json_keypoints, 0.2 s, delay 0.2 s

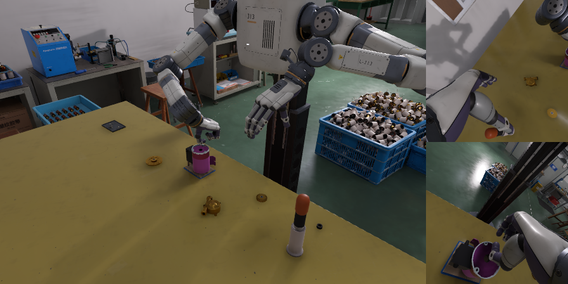R 358 -61 120, -7 -5 -100, -99 9 6, 5, tips 17 32 106, 18 62 108, 7 43 74, -10 40 66, -21 39 60. L 430 270 333, 0 0 -100, -91 42 0, 96, tips 15 12 123, 21 -106 124, 4 -106 125, -13 -107 122, -28 -104 102. Base. Camera 1038 692 712, -59 -63 -50, -72 70 -2
{"right": {"points": [365.9, -54.5, 240.0, 370.2, -61.8, 119.7, 345.0, -59.4, 121.3], "thumb": [17.3, 32.1, 106.3], "index": [18.2, 61.8, 108.0], "middle": [6.5, 43.1, 73.6], "ring": [-10.2, 40.4, 65.8], "little": [-21.1, 39.4, 59.5]}, "left": {"points": [429.6, 270.1, 452.5, 377.4, 294.5, 332.4, 482.4, 245.3, 332.7], "thumb": [15.0, 12.0, 123.1], "index": [21.1, -105.7, 124.2], "middle": [4.0, -106.2, 125.3], "ring": [-12.6, -106.9, 121.5], "little": [-28.2, -104.4, 102.2]}, "base": [0.0, 0.0, 0.000]}

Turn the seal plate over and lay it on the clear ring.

{"right": {"points": [364.6, -53.1, 271.9, 368.7, -60.4, 151.5, 343.1, -58.0, 153.2], "thumb": [17.4, 32.1, 106.3], "index": [18.3, 62.7, 108.0], "middle": [6.5, 43.2, 73.8], "little": [-21.0, 39.4, 59.7]}, "left": {"points": [429.4, 270.1, 452.8, 377.2, 294.6, 332.7, 482.2, 245.3, 333.0]}, "base": [0.0, 0.2, 0.000]}
